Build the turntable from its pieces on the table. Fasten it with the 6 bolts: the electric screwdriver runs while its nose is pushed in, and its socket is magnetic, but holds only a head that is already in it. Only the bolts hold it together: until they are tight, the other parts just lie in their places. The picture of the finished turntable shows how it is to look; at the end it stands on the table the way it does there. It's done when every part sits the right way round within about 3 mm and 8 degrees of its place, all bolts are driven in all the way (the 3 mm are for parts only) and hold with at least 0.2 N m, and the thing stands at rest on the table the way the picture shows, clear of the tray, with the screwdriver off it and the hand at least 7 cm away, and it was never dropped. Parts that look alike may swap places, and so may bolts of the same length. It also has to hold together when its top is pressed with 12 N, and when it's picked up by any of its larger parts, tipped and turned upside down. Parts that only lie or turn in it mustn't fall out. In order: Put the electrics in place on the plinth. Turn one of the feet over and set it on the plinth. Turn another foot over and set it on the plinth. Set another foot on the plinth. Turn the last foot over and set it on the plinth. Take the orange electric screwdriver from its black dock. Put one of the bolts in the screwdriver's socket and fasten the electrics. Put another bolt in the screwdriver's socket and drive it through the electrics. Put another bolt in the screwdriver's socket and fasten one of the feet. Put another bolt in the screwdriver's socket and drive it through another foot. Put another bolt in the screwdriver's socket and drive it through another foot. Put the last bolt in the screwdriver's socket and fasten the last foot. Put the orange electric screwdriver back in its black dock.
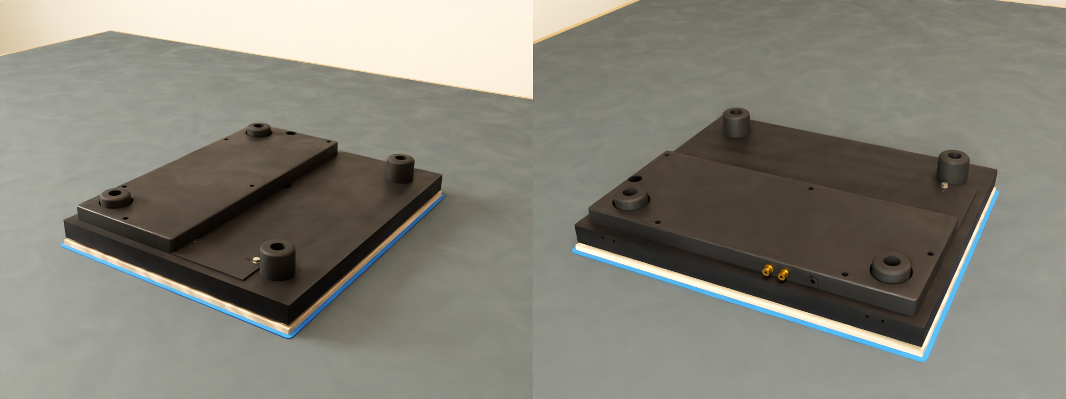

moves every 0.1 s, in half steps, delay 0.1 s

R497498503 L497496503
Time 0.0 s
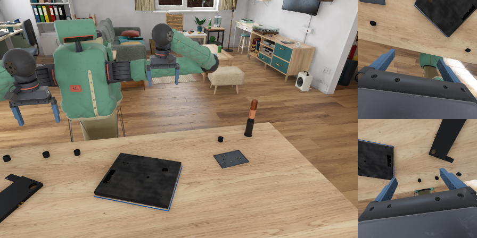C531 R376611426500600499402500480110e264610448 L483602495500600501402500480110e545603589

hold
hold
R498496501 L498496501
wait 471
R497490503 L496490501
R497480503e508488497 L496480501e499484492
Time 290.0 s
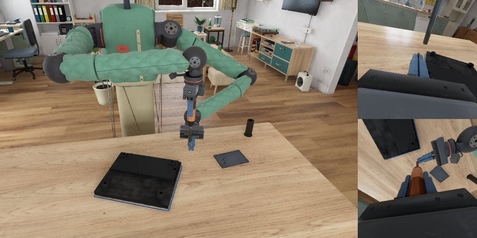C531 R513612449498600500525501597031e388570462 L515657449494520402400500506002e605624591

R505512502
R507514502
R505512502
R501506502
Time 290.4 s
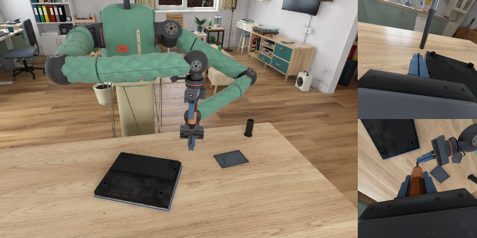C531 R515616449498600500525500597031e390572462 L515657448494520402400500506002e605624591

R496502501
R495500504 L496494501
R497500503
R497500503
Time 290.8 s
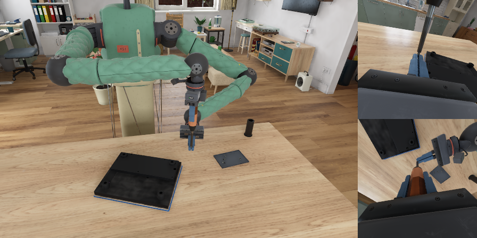C531 R515618449498600500525500597031e390572462 L515657448494520402400500506002e605624591

hold
R497498503
R497498503
hold
hold
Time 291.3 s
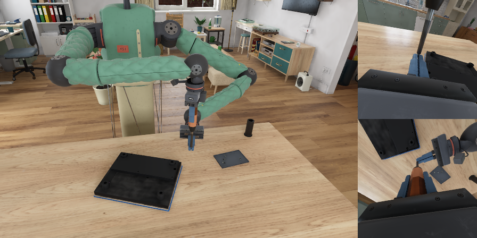C531 R515619449498600500525501597031e389573462 L515657448494520402400500506002e605624591

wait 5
R497496503500494500500
R496496501500486500500
R496496501502476499500
R496496501502466499500
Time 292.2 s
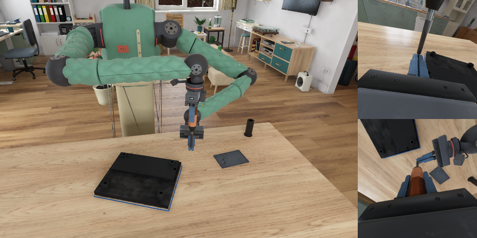C531 R515618449498600500516500599031e389573462 L515657448494520402400500506002e605624590

R496498501500460500500
R497498503500460500500
R497498503500460500500
R497498503500460500500
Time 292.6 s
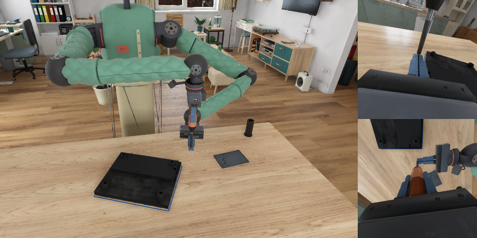C531 R515619449498600499490501600031e389572462 L515657448494520402400500506001e605624590

R498498501500462500500
R498498501500462500500
R497496503500460500500
R497496503500460500500
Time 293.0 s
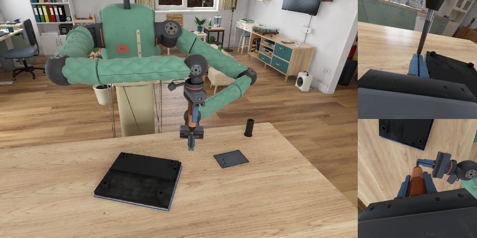C531 R515619449498600499462500593031e389572462 L515657448494520402400500506002e605624590

R497496503500460500500
R498498501500460500500
R498498501500460500500
R498498501500462500500
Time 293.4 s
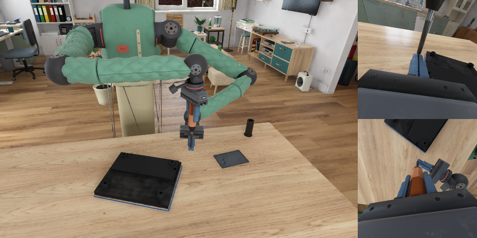C531 R515619449499600499437500577031e389571462 L515657448494520402400500506002e605624590

R497496503500462500500
R497496503499460498500
R499496503499460498500
R498498501500460500500
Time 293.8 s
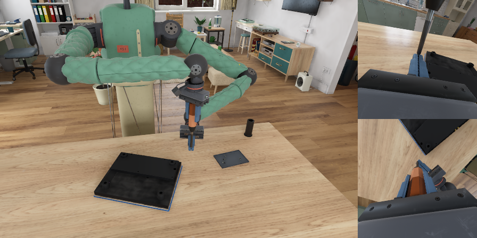C531 R514619449500600498417501556031e389571462 L515657448494520402400500506001e605624590

R498498501500466500500
R496498501499474498500
R497498503499486498500
hold
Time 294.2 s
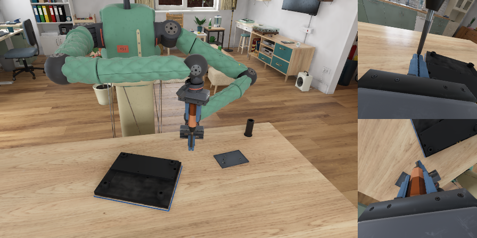C531 R514619448500600498407501536031e388571462 L515657448494520402400500506002e605624590

R499498503500498500500
hold
hold
hold
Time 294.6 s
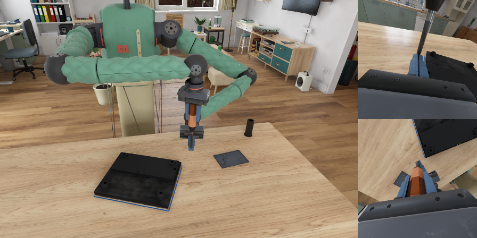C531 R515619448500600498406500535031e389571462 L515657448494520402400500506001e605624590

hold
hold
R496496501500502500500
R496496501500506500500
R496496501500512500500
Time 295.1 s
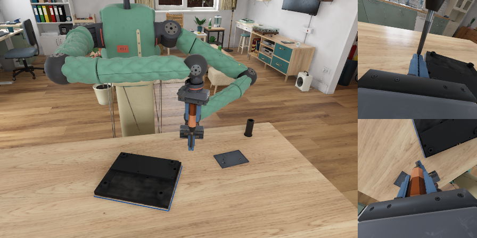C531 R514619448500600498407500537031e389571462 L515657448494520402400500506002e605624590

R496496501498522501500
R496496501498530501500
R497496503500536500500 L499496503
R497496503500536500500
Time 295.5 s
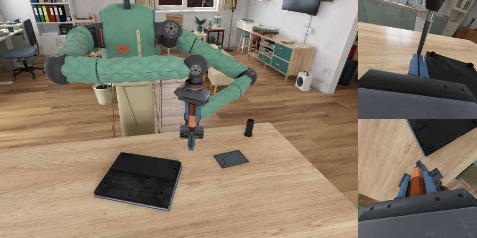C531 R514619448500600499418501557031e389571462 L515657448494520402400500506002e605624590

R497494503498536501500
R496494501500536500500
R498494501500538500500
R498494501501538502500
